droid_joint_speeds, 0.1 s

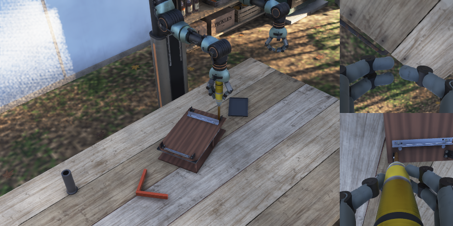R joints 29 1 64 1 -93 158, 564 -242 975, -2 1 -100, -93 -36 1, 23, tips 0 -21 144, 12 20 146, -12 19 146. L joints 1 13 86 13 -87 37, 422 322 901, 0 0 -100, -78 -62 0, 6, tips 0 12 129, 12 -11 130, -12 -11 131. Torso joints 943. Base. Camera 1557 -1214 2012, -64 45 -63, 62 78 -8

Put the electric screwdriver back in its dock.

[0.00, 0.00, 0.03, 0.00, -0.03, 0.00, 0.93, 0.000, 0.000, 0.000, 0.000, 0.000, 0.000, 0.000, 0.000, 0.000, 0.00, 0.00, 0.00, 0.00, 0.00, 0.00, 0.95, 0.000, 0.000, 0.000, 0.000, 0.000, 0.000, 0.000, 0.000, 0.000, 0.000, 0.000, 0.000, 0.00]
